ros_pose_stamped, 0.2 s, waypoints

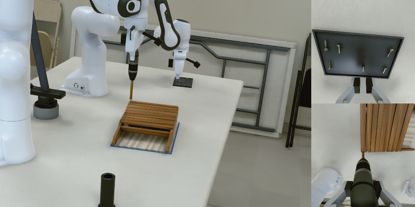R 315 120 265, 0 0 -100, 11 -99 0, 37. L 391 691 39, 0 0 -100, 21 -98 0, 10. Camera 830 -1692 751, -21 92 -34, 97 25 8
right_pose: {position: {x: 0.3148, y: 0.1198, z: 0.2650}, orientation: {x: -0.998, y: -0.056, z: -0.001, w: 0.002}}
right_gripper: {position: 0.0366}
left_pose: {position: {x: 0.3911, y: 0.6914, z: 0.0386}, orientation: {x: -0.994, y: -0.108, z: -0.002, w: 0.000}}
left_gripper: {position: 0.0104}

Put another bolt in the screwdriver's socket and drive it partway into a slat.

right_pose: {position: {x: 0.3149, y: 0.1193, z: 0.2633}, orientation: {x: -0.998, y: -0.056, z: -0.001, w: 0.002}}
right_gripper: {position: 0.0013}
